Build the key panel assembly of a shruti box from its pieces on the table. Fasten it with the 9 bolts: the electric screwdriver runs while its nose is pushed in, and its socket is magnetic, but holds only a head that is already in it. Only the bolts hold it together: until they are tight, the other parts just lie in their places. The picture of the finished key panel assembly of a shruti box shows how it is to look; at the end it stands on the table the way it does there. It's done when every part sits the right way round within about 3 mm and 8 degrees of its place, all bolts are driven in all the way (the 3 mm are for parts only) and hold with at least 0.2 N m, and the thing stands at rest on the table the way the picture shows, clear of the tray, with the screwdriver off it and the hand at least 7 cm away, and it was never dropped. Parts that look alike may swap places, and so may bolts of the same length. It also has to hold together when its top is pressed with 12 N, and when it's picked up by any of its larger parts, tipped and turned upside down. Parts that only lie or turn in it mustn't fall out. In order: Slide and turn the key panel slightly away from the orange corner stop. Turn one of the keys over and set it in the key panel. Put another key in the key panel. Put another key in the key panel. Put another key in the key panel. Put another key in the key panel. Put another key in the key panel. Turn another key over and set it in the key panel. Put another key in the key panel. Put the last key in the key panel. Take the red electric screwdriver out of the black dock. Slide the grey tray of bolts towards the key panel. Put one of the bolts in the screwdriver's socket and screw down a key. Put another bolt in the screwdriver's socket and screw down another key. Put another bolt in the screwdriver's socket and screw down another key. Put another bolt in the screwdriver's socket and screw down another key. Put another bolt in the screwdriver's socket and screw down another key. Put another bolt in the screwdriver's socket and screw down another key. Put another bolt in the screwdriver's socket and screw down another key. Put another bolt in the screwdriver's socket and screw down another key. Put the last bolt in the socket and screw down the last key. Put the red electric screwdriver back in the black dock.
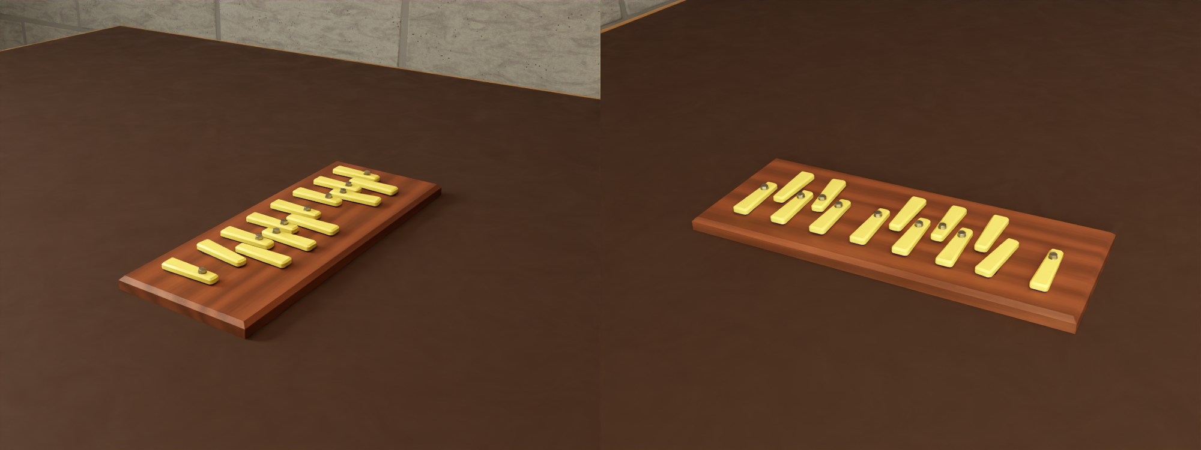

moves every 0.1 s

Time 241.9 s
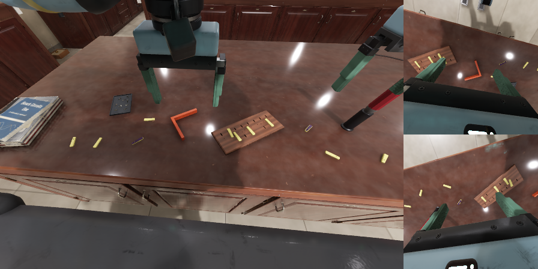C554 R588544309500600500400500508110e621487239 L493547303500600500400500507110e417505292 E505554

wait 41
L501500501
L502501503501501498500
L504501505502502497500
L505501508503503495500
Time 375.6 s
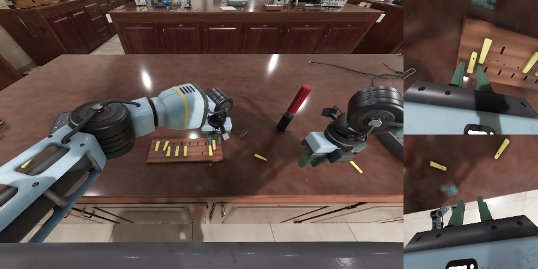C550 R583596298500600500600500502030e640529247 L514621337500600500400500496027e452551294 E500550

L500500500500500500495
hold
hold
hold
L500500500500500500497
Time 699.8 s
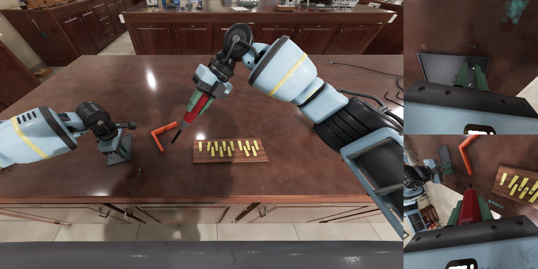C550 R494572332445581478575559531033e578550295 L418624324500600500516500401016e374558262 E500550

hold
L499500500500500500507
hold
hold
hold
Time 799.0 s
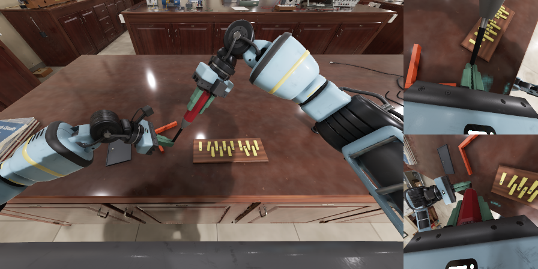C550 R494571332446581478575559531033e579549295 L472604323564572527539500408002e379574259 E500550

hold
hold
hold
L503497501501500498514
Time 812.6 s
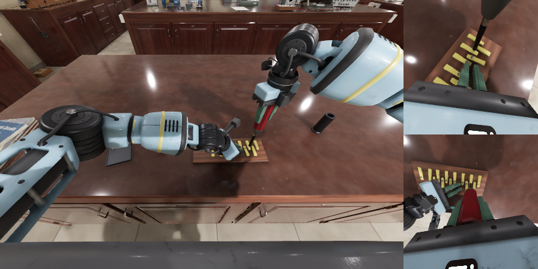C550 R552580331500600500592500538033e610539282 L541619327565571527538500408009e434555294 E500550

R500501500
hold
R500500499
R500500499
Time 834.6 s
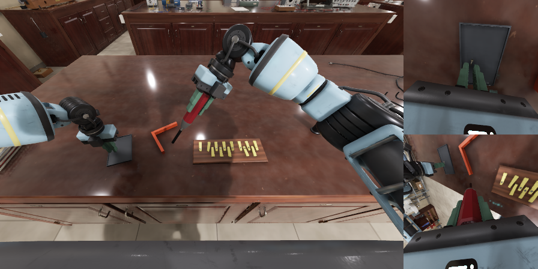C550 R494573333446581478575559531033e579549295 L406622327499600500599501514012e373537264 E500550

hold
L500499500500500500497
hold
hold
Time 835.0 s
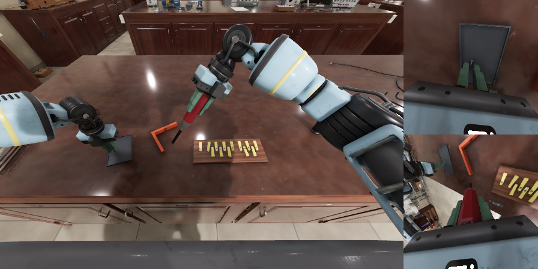C550 R494573333446581478575559531033e579549295 L406622327499600500599501514012e373537264 E500550

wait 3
L500500499500500500503
hold
L500500500500500500497
hold
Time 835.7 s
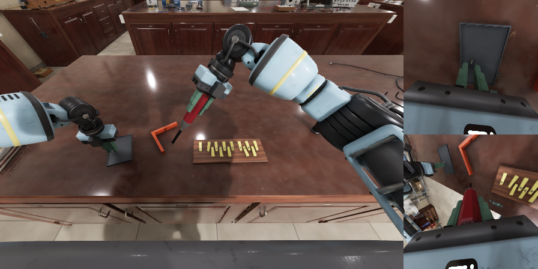C550 R494573333446581478575559531033e579549295 L406622327499600500599501514011e373537264 E500550

hold
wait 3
L500500500500500500503
hold
L500500500500500500497
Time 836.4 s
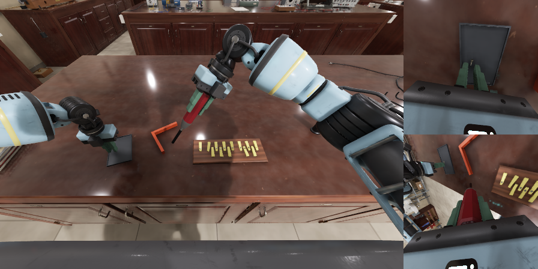C550 R494573333446581478575559531033e579549295 L406622327499600500599501514014e373537264 E500550

hold
hold
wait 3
L500500499500500500503
hold
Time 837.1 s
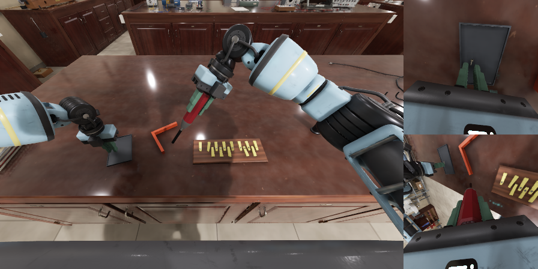C550 R494573333446581478575559531033e579549295 L406622327499600500599501514014e373537264 E500550

L500500500500500500497
hold
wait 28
L500501500
L500503499
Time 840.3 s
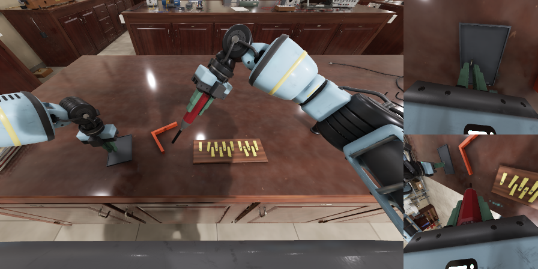C550 R494573333446581478575559531033e579549295 L406622327499600500599501514011e373537264 E500550

L500505499
L500505500
L500505500
L500504500
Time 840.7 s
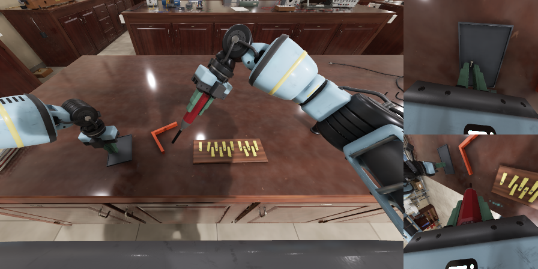C550 R494573333446581478575559531033e579549295 L406624327499600500599501514011e373538265 E500550

L500504500
L500504500
L500504500
L500500500
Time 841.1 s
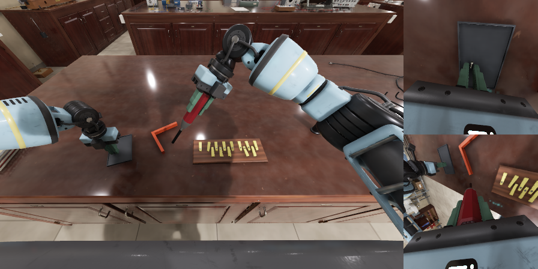C550 R494573333446581478575559531033e579549295 L406625327499600500599501514011e373539265 E500550

hold
hold
hold
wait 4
L500500500500499500489
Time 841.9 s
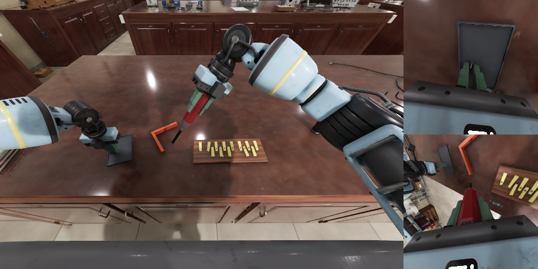C550 R494573333446581478575559531033e579549295 L406625327499600500599501514011e373539265 E500550

hold
hold
hold
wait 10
L500494499
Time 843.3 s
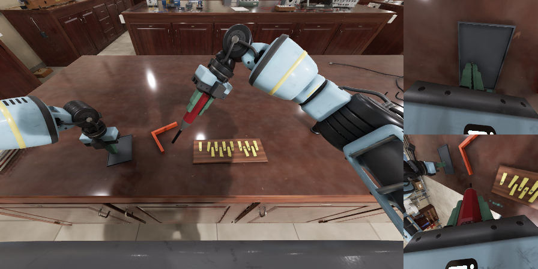C550 R494573333446581478575559531033e579549295 L406625327499600500599501515002e373539265 E500550

L500487499500501499500
L507482499502505497500
L517481498503510495500
L528485498505517491500
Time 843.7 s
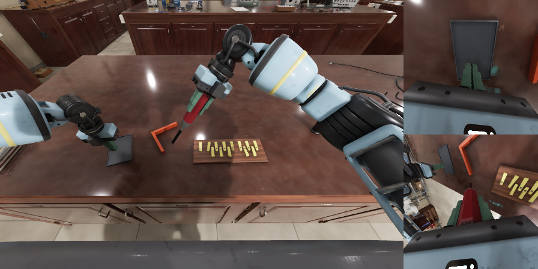C550 R494573333446581478575559531033e579549295 L411618326505600503600495504002e372537263 E500550

L536490497507522488500
L540495497509525488500
L541497497510526488500
L542498497512525488500e499504498
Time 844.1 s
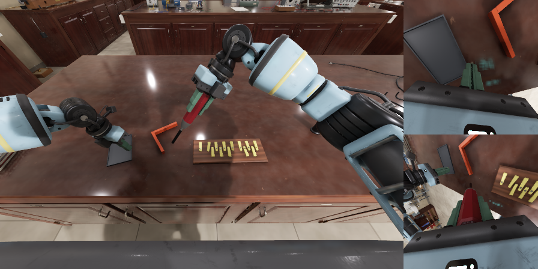C550 R494573333446581477575559531033e579549295 L428616325525596511592480466002e370539261 E500550

L541498496513524488500
L540497497514523489500
L538498496515521490500
L535497496515519491500
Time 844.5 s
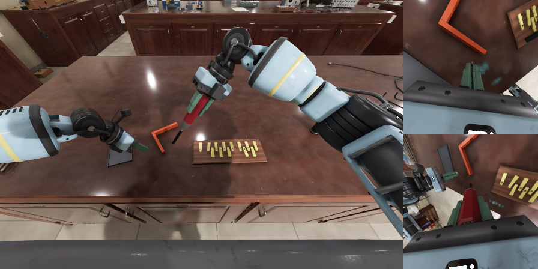C550 R494574333446581477575559531033e579549295 L445616324544588519571478433002e370543261 E500550

L532497496514518492500
L530497497514516493500e502505504
L528497498513514494500
L525496498512512495500
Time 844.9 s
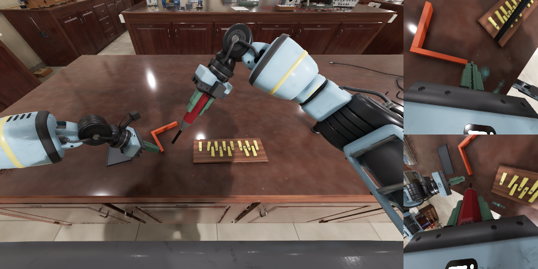C550 R494572332446581477575559531033e579549295 L458613322557579524552488416002e371544262 E500550

L523495499511511496500
L521497498510509496500
L519495499509508497500
L515494500506506498500
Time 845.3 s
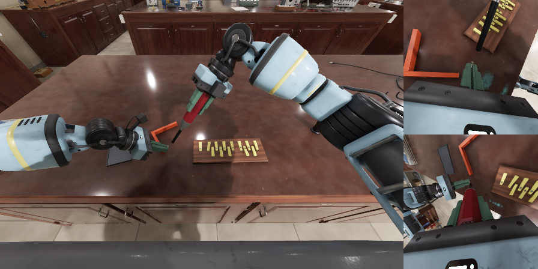C550 R494572332446581478575559531033e579548295 L466611322563573526541497409002e373546264 E500550

L511492501504503498500
L508492502
L505493502
hold
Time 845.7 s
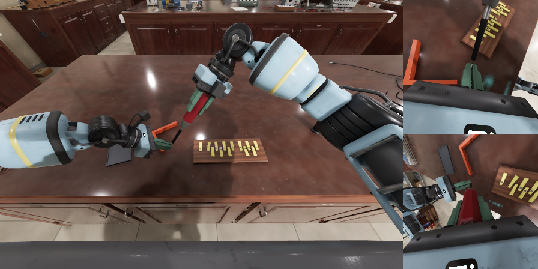C550 R494572332446581478575559531033e579548295 L470608323565571527538500408002e374546265 E500550

L500498500
L500499499
hold
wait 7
L501499500
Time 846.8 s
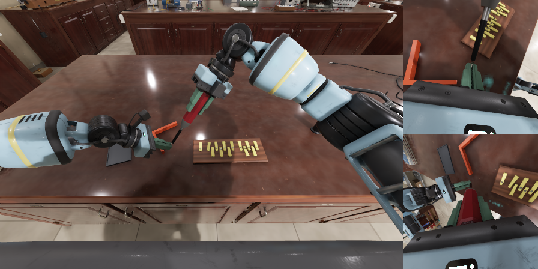C550 R494572332446581478575559531033e579548295 L470608323565571527538500408002e374546265 E500550

L502497501
L504496502
L504495502
L504495502
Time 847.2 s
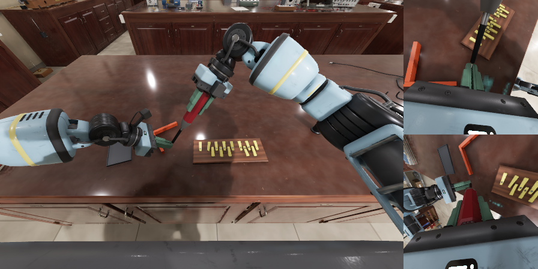C550 R494572332446581478575559531033e579548295 L471606323565571527538500408002e375545266 E500550

L505494502
L505493502
hold
hold
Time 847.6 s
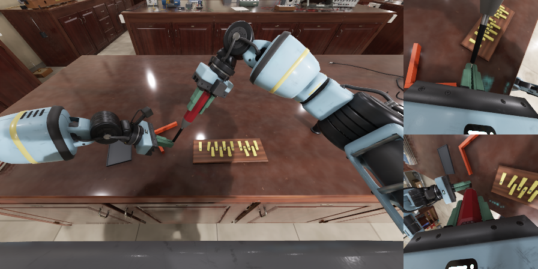C550 R494572333446581478575559531033e579548295 L472606324565572527539500408002e375545267 E500550

L503495501
L503496501
L504495502
hold
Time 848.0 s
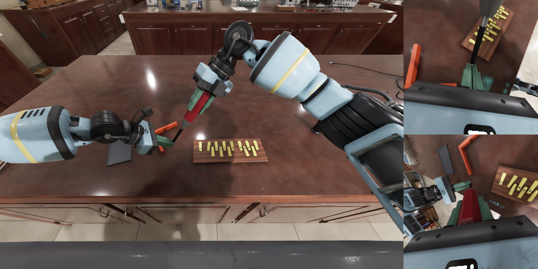C550 R494572333446581478575559531033e579548295 L472605324565572527539500408001e376545267 E500550

L503495501
L503495501
hold
hold
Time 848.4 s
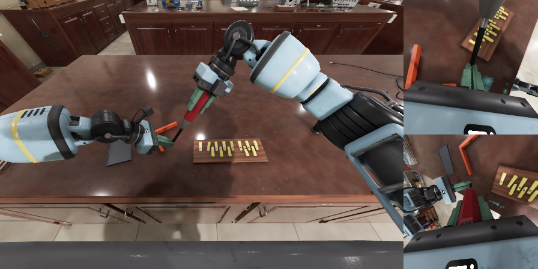C550 R494572333446581478575559531033e579548295 L473605324565572527539500408002e376544268 E500550

hold
hold
hold
hold
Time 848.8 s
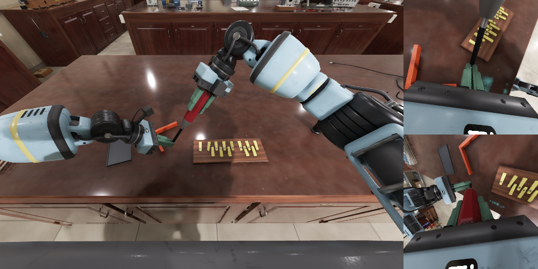C550 R494572333446581478575559531033e579548295 L473605324565572527538500408002e376544268 E500550

hold
L503497501501500499515
L503497501501500499508
hold
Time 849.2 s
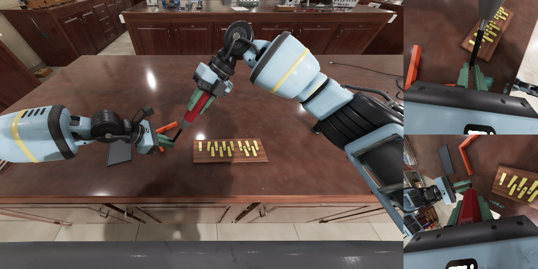C550 R494572333446581478575559531033e579548295 L473605324565571527538500408012e376544268 E500550

hold
hold
R504496501500500500500 L499504499
R510492502500500499500 L500509497
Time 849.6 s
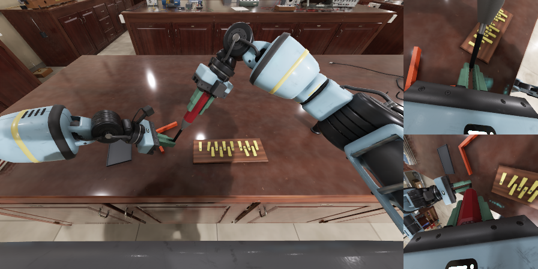C550 R495572333446581477575559531033e579548295 L473605324566570527538500408011e376545268 E500550

R522491502502500496500 L510512497
R533493501503500493500 L524512498
R543497500504500490500 L539507499
R549500499505500488500 L546505500e532505527
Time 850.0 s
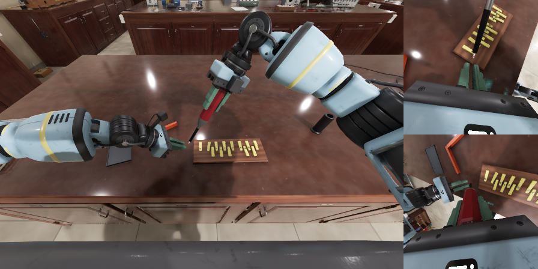C550 R507570333454587481580550533033e587545293 L483609323565571527538500408009e382547274 E500550

R553501498505500487500 L550503500
R554501498505500487500 L552503500
R552501499505500487500 L552504500e541511524
R549500498505500488500 L551503500
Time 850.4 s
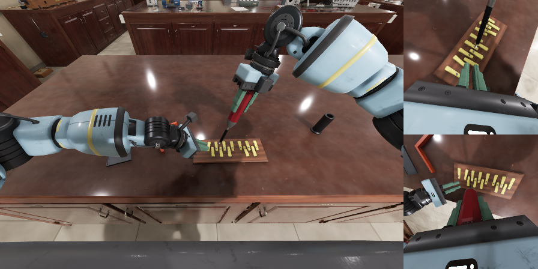C550 R532571332475596490589527537033e599541289 L508610324565571527538500408009e399551285 E500550

R546500498505500488500 L548503500
R542500498504500489500 L546503500
R537501498504500490500 L543503499e540507511
R533502499504500492500 L540503499
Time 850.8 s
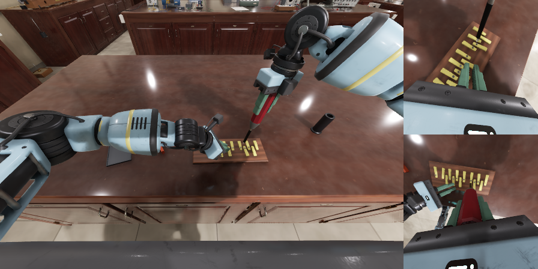C550 R550572332490599497592510538033e609539284 L528612324565571527538500408009e417556291 E500550

R530502499503500493500 L536502500
R526504499502500493500 L533505500
R518505499502500495500 L528505501
R511508500501500497500 L524506500e524503502
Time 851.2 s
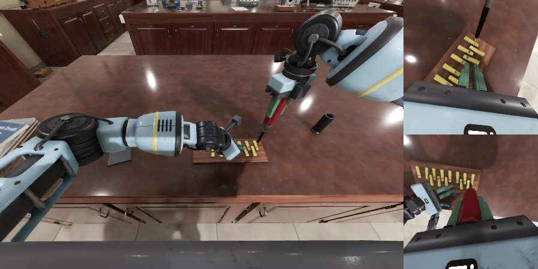C550 R560575331499600500592501538033e614538280 L541614324565571527538500408009e430559293 E500550

R505509500 L516509500
R502507500 L509512500
R500503500 L503511500
L501509499
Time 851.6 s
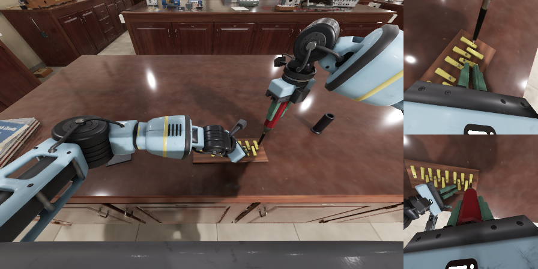C550 R561577331499600500592501538033e615540279 L545618324565571527539500408009e436561293 E500550

R499499500 L500505500
hold
hold
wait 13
R500500500
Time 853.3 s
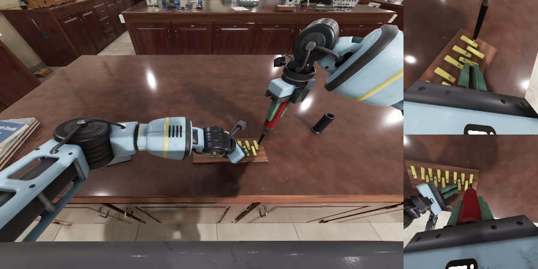C550 R561577331499600500592501538033e615540279 L545619324565571527539500408009e436562293 E500550

R500501500
R500502499
R500502499
hold
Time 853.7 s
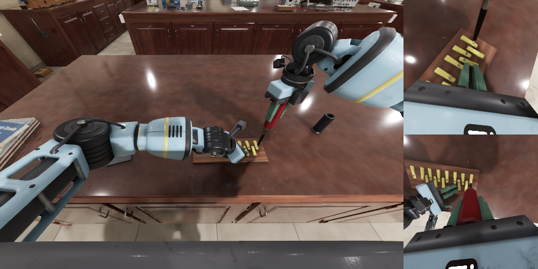C550 R561579331499600500592501538033e615540279 L545619324565571527539500408009e436562293 E500550

R500500500
R500500500
R500501500
hold
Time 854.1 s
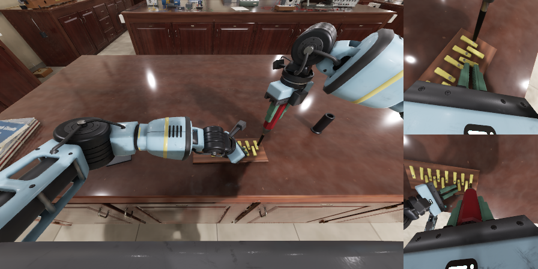C550 R561579331499600500592501538033e615541279 L545619324565571527539500408009e436562293 E500550

hold
R500500500
hold
R500501499
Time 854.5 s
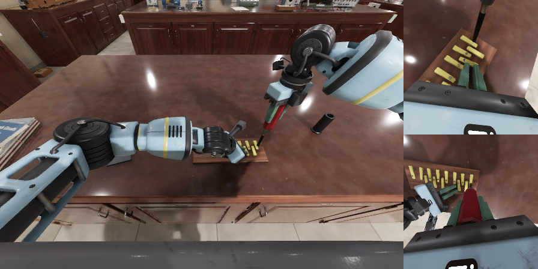C550 R561580331499600500592501538033e615541279 L545619324565571527539500408009e436562293 E500550

R500501499
R500501500
R500500500
R499500500
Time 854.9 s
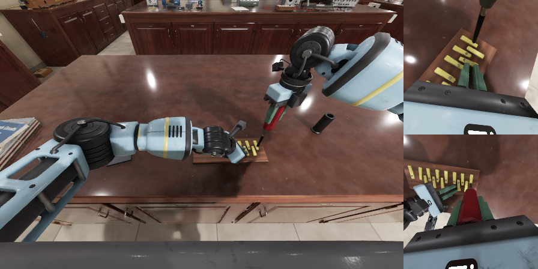C550 R561581331499600500592501538033e615541279 L545619324565571527539500408009e436562293 E500550

R499501500
R500501500
R500499500
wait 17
R500501500
R500503500
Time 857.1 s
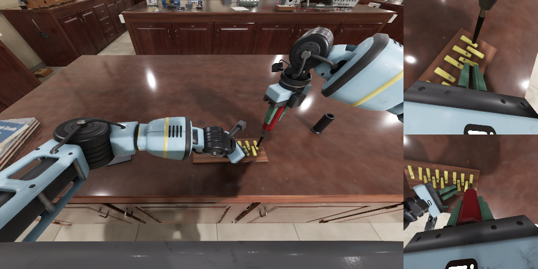C550 R561581331499600499592501538033e615542279 L545619324565571527539500408009e436562293 E500550

R500504500
R500504500
R500504500
R500504500
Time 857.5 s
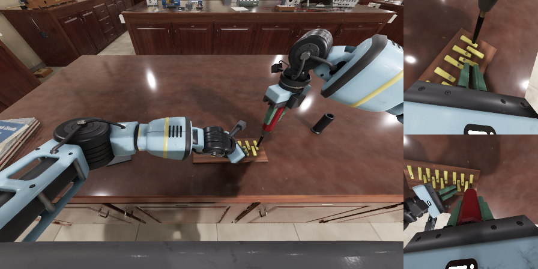C550 R561582331499600500592501538033e615542279 L545619324565571527539500408009e436562293 E500550

R500504500
R500505500
hold
hold
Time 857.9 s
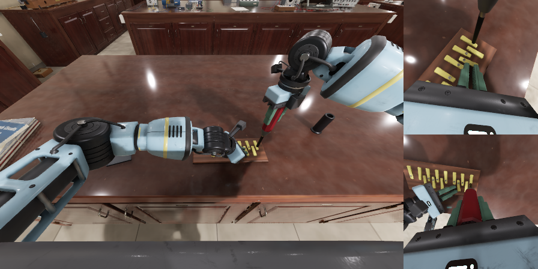C550 R561582331499600500592501538033e615542279 L545619324565571527539500408009e436562293 E500550

hold
hold
R500505500
hold
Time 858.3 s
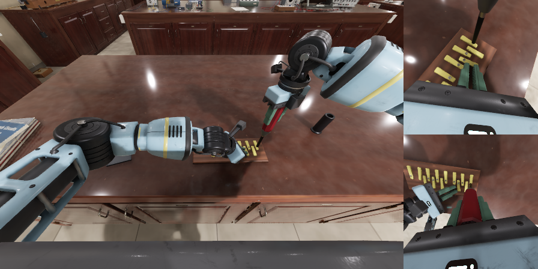C550 R561582331499600500592501538033e615542279 L545619324565571527539500408009e436562293 E500550

hold
hold
hold
hold
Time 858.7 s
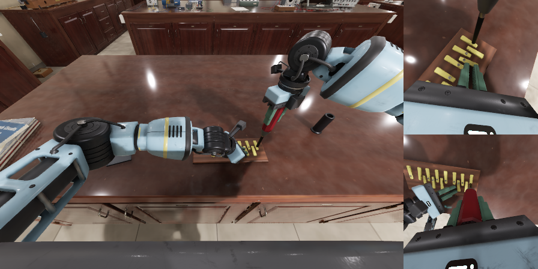C550 R561582331500600500592501538033e615542279 L545619324565571527539500408009e436562293 E500550

R501505500
hold
hold
hold
